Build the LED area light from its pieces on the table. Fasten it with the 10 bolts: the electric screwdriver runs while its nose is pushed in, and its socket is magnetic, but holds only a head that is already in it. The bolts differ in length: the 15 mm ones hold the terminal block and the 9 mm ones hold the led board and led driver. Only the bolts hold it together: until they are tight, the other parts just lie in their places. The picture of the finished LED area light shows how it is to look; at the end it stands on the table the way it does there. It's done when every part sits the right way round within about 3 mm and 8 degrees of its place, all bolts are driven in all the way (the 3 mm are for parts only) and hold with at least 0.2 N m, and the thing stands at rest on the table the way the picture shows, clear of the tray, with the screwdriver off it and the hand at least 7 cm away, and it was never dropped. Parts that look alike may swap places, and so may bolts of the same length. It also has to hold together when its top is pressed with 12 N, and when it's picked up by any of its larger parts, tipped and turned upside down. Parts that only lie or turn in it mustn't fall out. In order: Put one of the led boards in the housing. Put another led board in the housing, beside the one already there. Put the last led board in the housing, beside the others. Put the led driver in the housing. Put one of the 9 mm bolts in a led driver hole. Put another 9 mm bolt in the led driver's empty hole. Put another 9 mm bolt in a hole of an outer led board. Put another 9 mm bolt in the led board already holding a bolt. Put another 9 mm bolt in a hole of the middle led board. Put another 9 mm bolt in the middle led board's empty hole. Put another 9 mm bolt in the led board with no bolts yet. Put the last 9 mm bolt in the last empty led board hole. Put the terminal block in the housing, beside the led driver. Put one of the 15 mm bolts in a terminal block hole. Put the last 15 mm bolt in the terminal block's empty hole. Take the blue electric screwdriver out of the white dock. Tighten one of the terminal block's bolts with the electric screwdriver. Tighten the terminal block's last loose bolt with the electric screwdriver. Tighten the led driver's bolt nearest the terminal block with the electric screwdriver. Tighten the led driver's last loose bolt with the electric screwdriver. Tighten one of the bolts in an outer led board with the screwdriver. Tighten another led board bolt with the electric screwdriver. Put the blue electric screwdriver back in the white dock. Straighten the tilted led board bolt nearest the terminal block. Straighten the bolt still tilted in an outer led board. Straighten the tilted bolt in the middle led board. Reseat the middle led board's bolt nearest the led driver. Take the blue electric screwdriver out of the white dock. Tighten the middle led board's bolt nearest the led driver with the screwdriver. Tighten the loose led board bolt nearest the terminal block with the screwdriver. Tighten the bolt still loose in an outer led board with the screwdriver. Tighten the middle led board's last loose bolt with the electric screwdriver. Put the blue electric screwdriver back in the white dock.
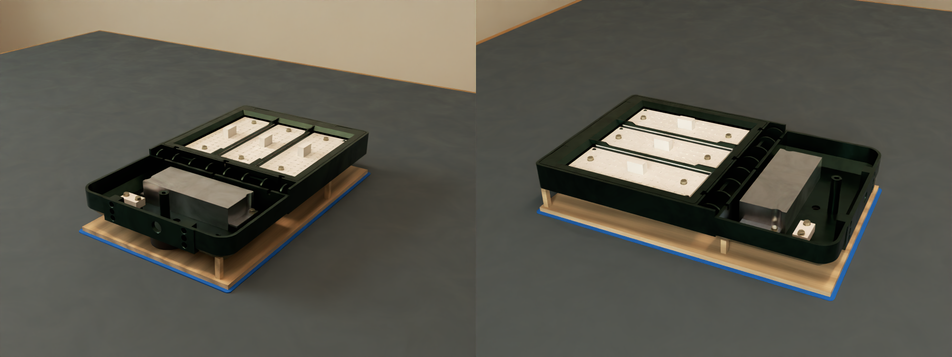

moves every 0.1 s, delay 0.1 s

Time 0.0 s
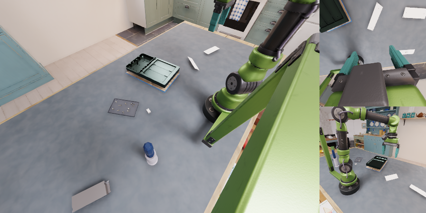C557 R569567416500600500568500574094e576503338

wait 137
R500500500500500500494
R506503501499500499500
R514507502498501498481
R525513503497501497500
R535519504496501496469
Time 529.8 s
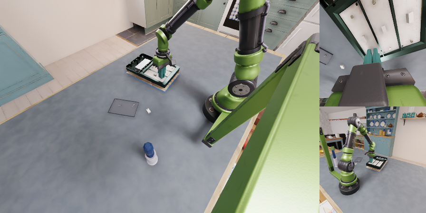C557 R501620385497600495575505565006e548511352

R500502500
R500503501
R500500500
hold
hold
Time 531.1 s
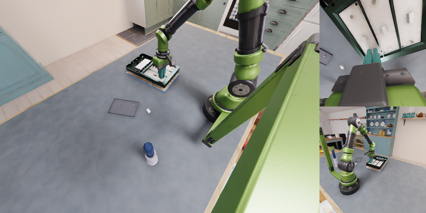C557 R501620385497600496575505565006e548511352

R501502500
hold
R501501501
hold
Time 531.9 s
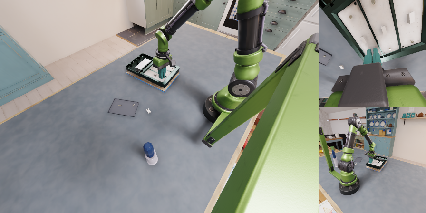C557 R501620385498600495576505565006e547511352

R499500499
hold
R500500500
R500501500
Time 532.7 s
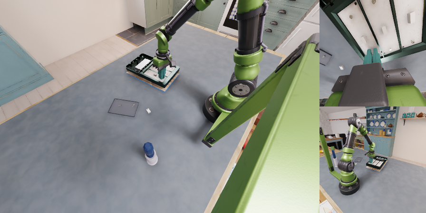C557 R501621385497600496575505565006e547511352

R499501501
R499501501
R499503501
hold
R500500500500500500500
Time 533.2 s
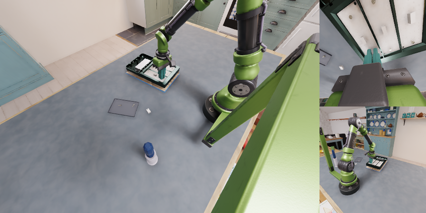C557 R501621385498600495576505565006e547511352

hold
hold
hold
R499500500
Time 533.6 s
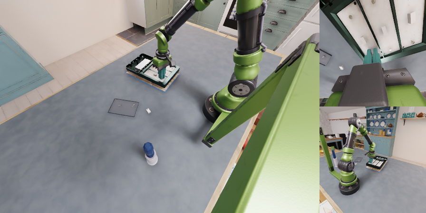C557 R501621385498600495576505565006e547511352

hold
hold
hold
R499500501501500501500
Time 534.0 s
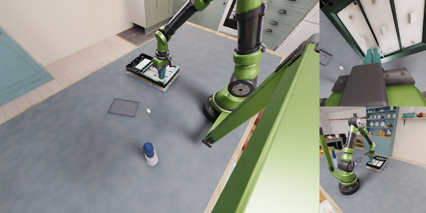C557 R501621385498600495576505565006e547511352

R499501500
hold
R500502501
hold
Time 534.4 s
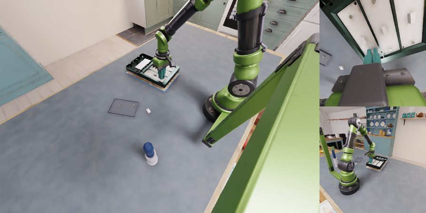C557 R501621385498600495576505565006e547511352

R499502501
R498503501
R499503500
hold
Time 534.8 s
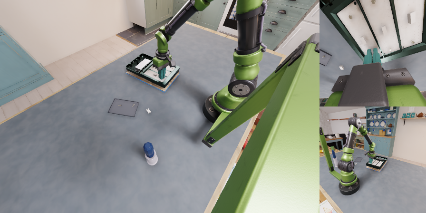C557 R501621385498600495576505565006e547511352

R499502501
R499502502500500501500
R498502501
R498502500
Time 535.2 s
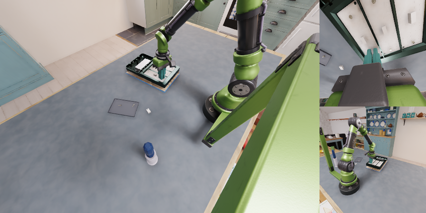C557 R501621385498600494576505565006e547511353

hold
R499502501
R499501501
R500500501501500501514
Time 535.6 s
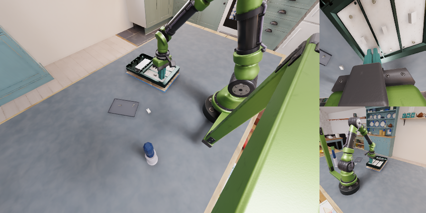C557 R501621385498600495575505565006e547511353

R500500501501500501504
hold
R500500501500500500500
hold
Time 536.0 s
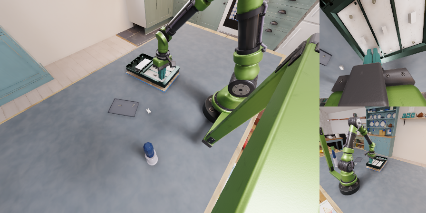C557 R501621385497600495575505565008e547511352

hold
hold
hold
hold
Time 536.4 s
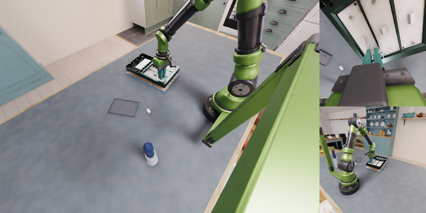C557 R501621386497600495575505566010e547511353

hold
hold
hold
hold
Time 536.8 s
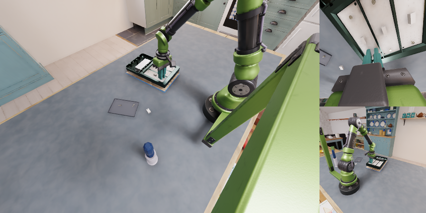C557 R501621386497600495575505566010e547511352

hold
hold
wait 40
R500497500
R500492501
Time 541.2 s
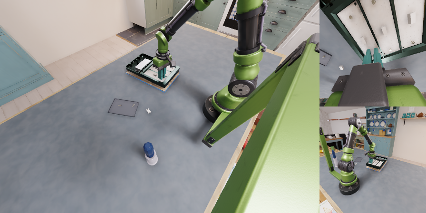C557 R501621386497600495575505565010e547511352

R499486499500499500504
R499482496500497500500
R496484487501490500510
R490491475501480500500
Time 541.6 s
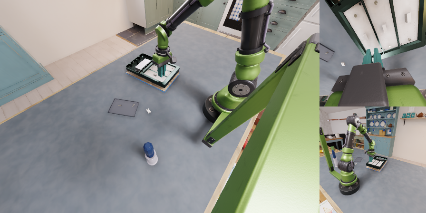C557 R500615384497600495573505568010e550509350

R487497466501472500517
R486500462501468501500
R485500460502467501505
R484500459502467500500
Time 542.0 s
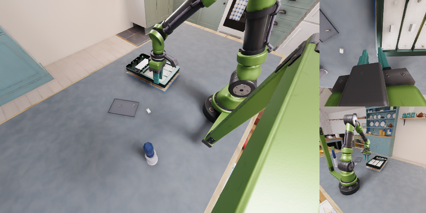C557 R495613370498600497539504592035e551508346

R485502459501468500504
R486504460501468500500
R487506461501468500500
R487508461501468500500
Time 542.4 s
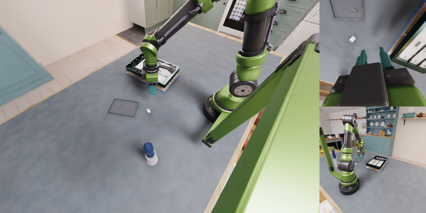C557 R487615350500600499485501599040e548509343

R487510463501469500500
R489512466501472500500
R491514474500480500500
R494517486500489500500
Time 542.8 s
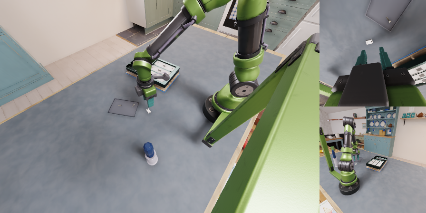C557 R483619337500600500450500586040e543511341

R498515495
hold
R500501500
hold
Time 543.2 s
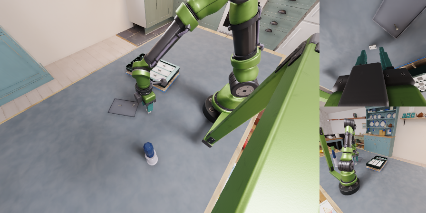C557 R482624335500600500445500583040e538513341

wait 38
R500502500499500501500
R499507499496500505500
R498513499493500509500
R498516499493500511500
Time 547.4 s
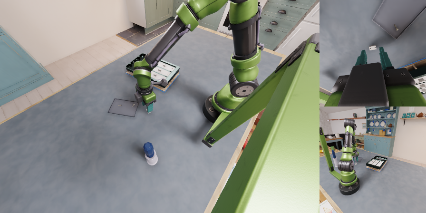C557 R482625335497600498445500583040e538513342

R499515499493501510500
R500513500496501507500
R500510501498500503500
hold
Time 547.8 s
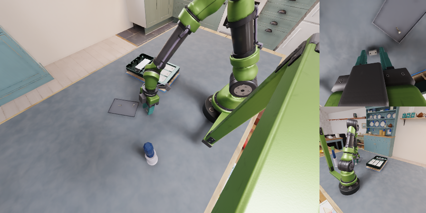C557 R481631335483598489446500584040e538514347

hold
R500500499
R500500499500500500461
R500500500
hold
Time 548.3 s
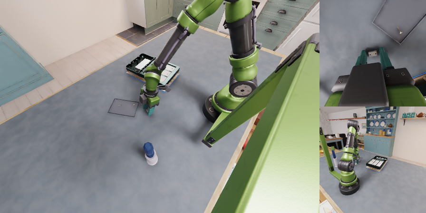C557 R481633335483598488445500584040e538515347

hold
hold
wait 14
R500498500
R500491501
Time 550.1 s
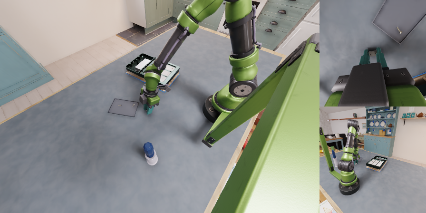C557 R481633335483598488445500584023e538515347

R499482505500502500500
R497477517500506499500
R495475530501510499500
R495476540501512499500
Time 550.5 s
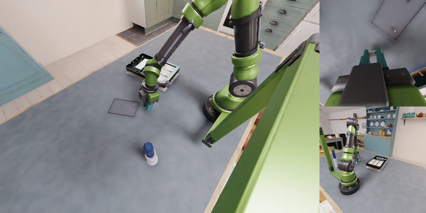C557 R481626338483598489449501586023e542512347

R496477546500514499500
R494478548500515499500
R493479548501515499500
R492483547501515499500
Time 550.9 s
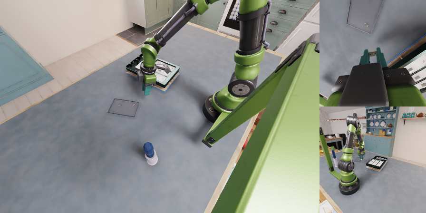C557 R479616357482598493467501594023e548510350

R492487547500516499500
R493491548501516499500
R494494550501517500500
R494498551501517500500
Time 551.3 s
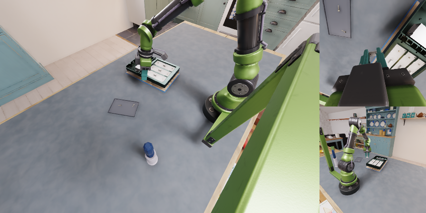C557 R476610377483599498490501599023e547512354

R494500553501517500500
R494500554501516500500
R494500554501517501500
R493504552501517501500
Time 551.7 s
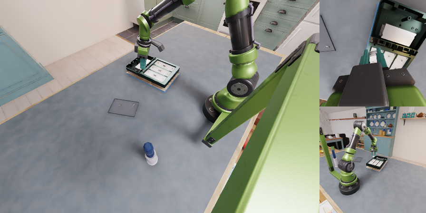C557 R473609403483599503518500598023e540519364

R493508551501517501500
R493508551501516502500
R493508550501516502500
R495508546501515502500
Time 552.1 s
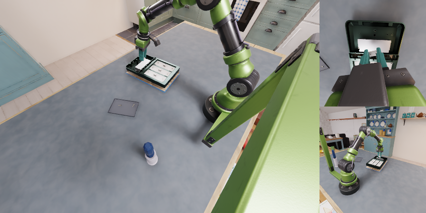C557 R471612422483598508539499592023e535526371

R497511538501512502500
R498517525500508501500
R498521512500504500500
R498520504
